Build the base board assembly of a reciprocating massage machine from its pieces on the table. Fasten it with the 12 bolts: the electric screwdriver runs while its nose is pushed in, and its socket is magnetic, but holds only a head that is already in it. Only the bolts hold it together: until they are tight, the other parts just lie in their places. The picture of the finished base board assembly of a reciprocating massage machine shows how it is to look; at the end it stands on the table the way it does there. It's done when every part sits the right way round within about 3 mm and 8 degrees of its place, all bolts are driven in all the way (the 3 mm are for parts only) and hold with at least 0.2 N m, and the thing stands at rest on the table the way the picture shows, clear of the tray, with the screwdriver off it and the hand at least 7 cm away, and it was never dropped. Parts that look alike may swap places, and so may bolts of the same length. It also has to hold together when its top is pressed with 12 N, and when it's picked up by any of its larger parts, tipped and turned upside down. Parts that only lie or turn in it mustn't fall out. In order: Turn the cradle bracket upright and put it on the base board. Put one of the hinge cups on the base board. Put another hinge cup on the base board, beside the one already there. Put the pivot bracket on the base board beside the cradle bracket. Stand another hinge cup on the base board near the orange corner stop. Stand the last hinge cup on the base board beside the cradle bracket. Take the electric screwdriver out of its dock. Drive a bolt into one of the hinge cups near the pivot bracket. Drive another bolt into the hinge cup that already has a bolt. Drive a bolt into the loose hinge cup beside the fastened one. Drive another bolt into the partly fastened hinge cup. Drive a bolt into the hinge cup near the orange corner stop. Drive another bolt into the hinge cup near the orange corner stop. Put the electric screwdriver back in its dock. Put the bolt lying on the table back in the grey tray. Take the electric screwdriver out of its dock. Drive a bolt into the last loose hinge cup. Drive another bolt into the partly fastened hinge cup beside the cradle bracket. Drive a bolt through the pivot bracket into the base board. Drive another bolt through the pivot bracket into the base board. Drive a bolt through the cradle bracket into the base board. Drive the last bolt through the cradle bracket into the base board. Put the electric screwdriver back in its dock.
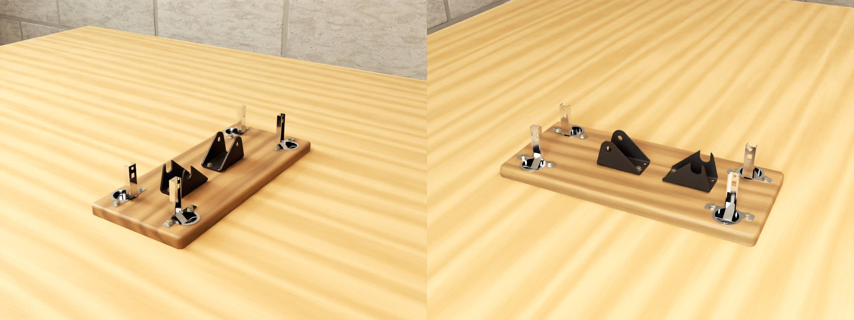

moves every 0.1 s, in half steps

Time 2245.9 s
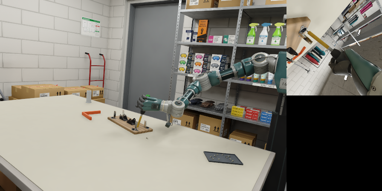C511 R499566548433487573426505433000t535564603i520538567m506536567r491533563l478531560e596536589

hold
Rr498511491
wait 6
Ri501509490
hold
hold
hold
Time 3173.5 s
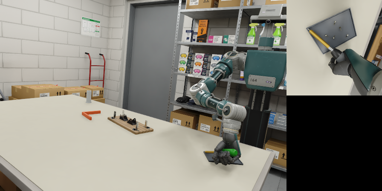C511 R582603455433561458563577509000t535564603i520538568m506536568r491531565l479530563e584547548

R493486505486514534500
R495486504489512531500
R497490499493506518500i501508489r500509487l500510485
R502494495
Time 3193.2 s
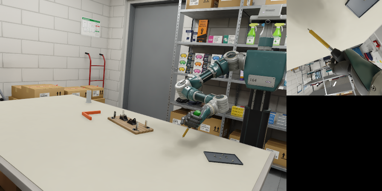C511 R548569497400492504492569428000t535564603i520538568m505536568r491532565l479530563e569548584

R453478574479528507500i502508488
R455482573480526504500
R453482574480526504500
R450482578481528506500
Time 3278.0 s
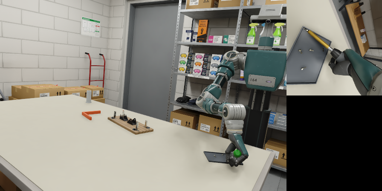C511 R596607459448585492581545462000t535564602i520538568m505537568r491532564l478531561e595559550

R502500506
R502498506i502509489l500509489
R502498506
R502500506
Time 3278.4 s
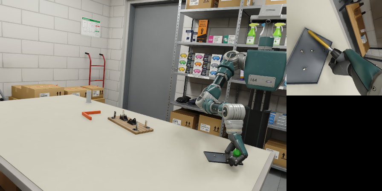C511 R596607460449585492581545462000t535564602i520538568m505537568r491532564l478531561e595559550

R504500505498498494500
R509502501493492483500
R514504496488486472500
R516504496484484468500
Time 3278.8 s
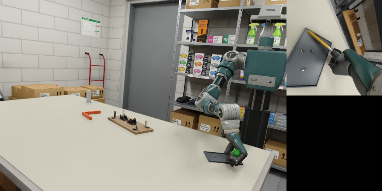C511 R597608459459590485587534464000t535564602i520538568m505537568r491532564l479531561e595560552

R514502498487488475500i501509490r500509490
R504500505500498500500
R497498508509510522500
R494494511513514531500
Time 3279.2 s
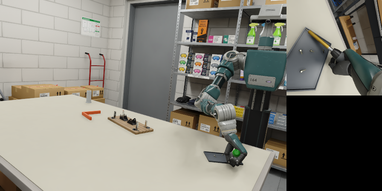C511 R597608459462591484588531465000t535564602i520538568m505537568r491533564l479531561e595561553

R494492511514514533500
R494492511514516533500
R494492511515516535500
R497490512515514535500i500508489
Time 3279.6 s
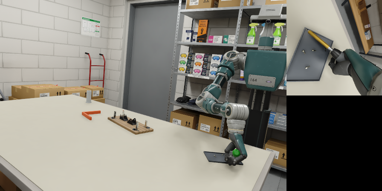C511 R594606461440580499573555460000t535564602i520538568m505537568r491533564l479531561e595558549

R499492509511510526500r499508490
R505498502500500500500
R510504498489488479500
R514506496485484469500
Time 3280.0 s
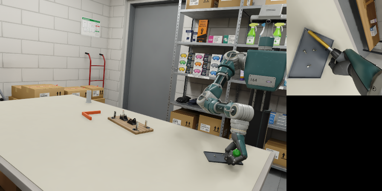C511 R594606461438578500572557459000t535564602i520538568m505537568r491533564l478531561e596558548

R515508494486484467500i501508489
R515508494486484467500
R516506496484482468500
R517504495484482468500
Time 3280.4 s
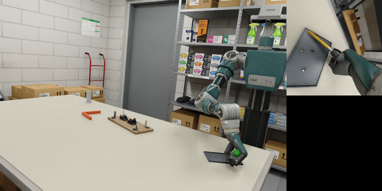C511 R597608459459590485587534464000t535564602i520538568m505536568r491533564l478531561e594560553

R516504496487486471500r499508490
R509500496492492482500
R505496496
R504492494l499508488
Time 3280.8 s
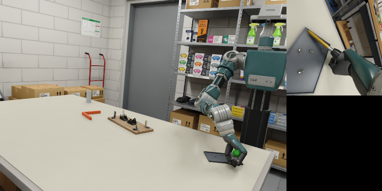C511 R599608457473594478593519468000t535564602i520538568m506536567r491533564l478531561e595561553

R501490493
R498490490m500506489
R497490488
R499494492
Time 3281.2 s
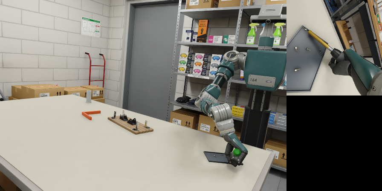C511 R598607455473594477593519468000t535564602i520538568m506536567r491533564l478531561e594559551

hold
Rm500507490l500508489
hold
Ri502508489
hold
hold
hold
Ri501508489
hold
Rl500509488
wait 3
Ri500508489m500507490
hold
Rr498508490
hold
hold
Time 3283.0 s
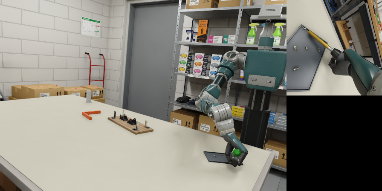C511 R598607455473594477593519468000t535564602i520538568m505537568r490533564l478531561e595559551

hold
Ri501508489
Rr499508490
hold
hold
hold
Rr500508490
hold
hold
Rl500508489
hold
hold
Rl499508489
hold
hold
hold
Rl500508489
Rr499508490
hold
hold
hold
hold
hold
hold
hold
hold
Rr498509490
Ri501508489
hold
hold
hold
Rr499509491
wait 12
Rl501509489
Ri501508490
Rr500508490
hold
Rl500508489
hold
hold
Rl499508489
Rr499508491l498510488
hold
hold
hold
hold
Rl499511488
Rr498508491
hold
hold
hold
Ri501508489
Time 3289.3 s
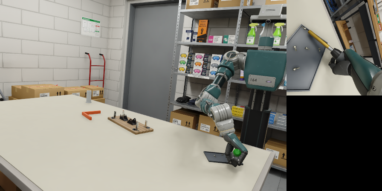C511 R598607455473594477593519468000t535564602i520538568m506537568r490533563l478531560e595559551

R503498503501500502500
R502502506502502506500
R503506507502504506500
R503506507502504506500r499509491
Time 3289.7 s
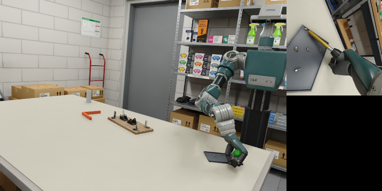C511 R598608456470593479592522467000t535564602i520538567m506537568r490533563l478531560e595560552

R503504507502502506500
R505500507
R505498507
R505498507m499506490
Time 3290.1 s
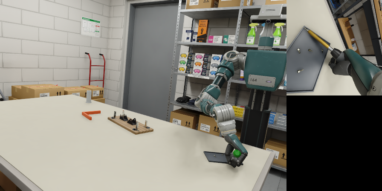C511 R598608457468592480591525467000t535564602i520538567m506537568r491533563l478531560e595560552

R505498507r500508490
R502498506
R502498506
R502500506
